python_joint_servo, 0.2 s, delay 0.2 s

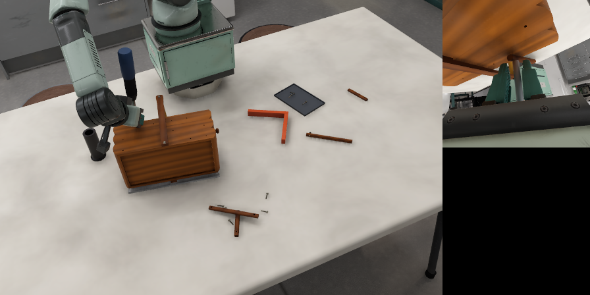R joints 62 63 45 85 -31 92 -150, 329 -272 187, -58 35 -74, -59 -81 8, 22. Camera 1239 -337 920, -67 22 -70, 39 92 -8
arm.servo_j([1.077, 1.096, 0.782, 1.486, -0.548, 1.610, -2.615])
arm.gripper.move(0.022)

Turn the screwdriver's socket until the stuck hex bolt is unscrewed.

arm.servo_j([1.115, 1.105, 0.794, 1.477, -0.502, 1.595, -2.614])
